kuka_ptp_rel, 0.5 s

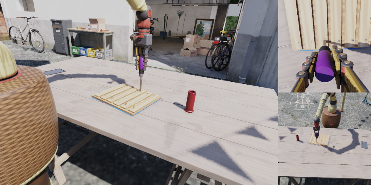R joints 22 30 30 72 0 48 -11, 647 -253 173, 0 0 -100, 20 98 0, 30. Torso joints 260. Base. Camera -214 -667 437, 82 40 -41, 46 -89 4

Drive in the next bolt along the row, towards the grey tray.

PTP_REL {A1 -3.43, A2 -2.44, A3 -0.12, A4 1.61, A5 -0.03, A6 0.91, A7 3.45}
GRIP(0.0)
